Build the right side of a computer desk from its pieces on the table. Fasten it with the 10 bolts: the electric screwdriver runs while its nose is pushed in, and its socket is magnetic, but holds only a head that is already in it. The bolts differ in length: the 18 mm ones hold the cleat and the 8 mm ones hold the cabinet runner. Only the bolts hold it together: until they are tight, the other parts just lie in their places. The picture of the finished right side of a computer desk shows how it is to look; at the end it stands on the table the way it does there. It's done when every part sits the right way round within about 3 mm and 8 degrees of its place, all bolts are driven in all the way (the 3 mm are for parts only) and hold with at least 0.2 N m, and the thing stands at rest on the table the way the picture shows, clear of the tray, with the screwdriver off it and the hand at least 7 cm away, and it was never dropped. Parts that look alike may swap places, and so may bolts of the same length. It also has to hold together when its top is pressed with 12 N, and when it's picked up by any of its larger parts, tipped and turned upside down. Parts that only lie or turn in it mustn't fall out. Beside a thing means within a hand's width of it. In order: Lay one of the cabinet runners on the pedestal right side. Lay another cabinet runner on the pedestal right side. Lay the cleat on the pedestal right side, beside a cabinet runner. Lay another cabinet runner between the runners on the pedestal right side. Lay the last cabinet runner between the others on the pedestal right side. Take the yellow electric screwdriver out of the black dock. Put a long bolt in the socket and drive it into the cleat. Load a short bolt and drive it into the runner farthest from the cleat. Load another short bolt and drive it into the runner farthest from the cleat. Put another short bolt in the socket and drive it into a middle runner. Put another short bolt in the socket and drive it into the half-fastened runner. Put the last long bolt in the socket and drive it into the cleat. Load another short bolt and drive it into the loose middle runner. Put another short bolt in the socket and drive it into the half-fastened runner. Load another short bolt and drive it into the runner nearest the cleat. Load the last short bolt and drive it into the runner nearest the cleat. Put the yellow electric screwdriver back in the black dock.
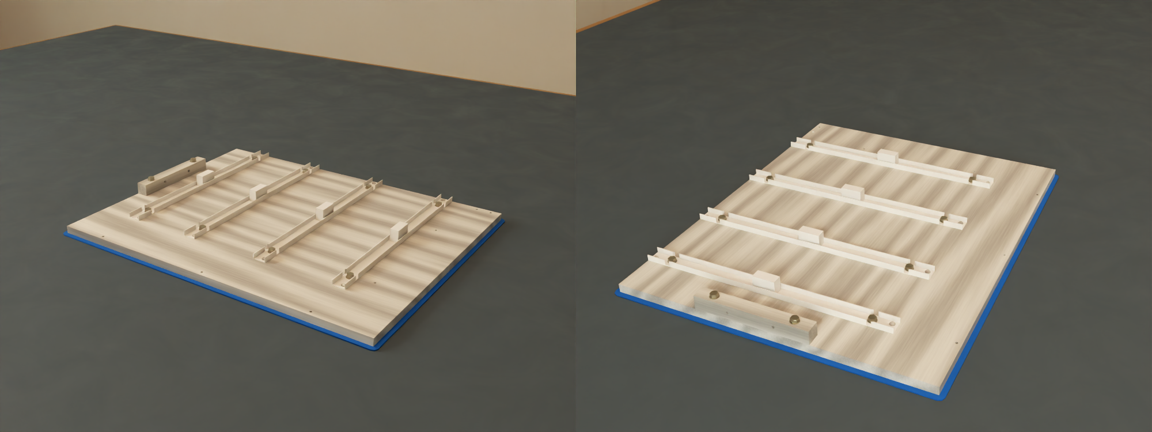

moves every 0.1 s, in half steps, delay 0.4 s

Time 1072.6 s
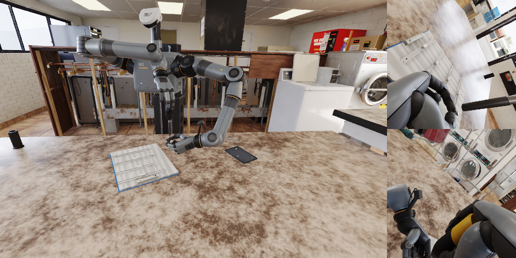C522 R472552451503600495533495406027t517527623i526570625m506570624r486542556e374492487 L473594452429502570562456565000t518461607i524449608m506456569r487459561e554523489

Ri500483495m499483493
Ri500483495m499483493
Ri500483495m499483493
Ri500483495m499483493
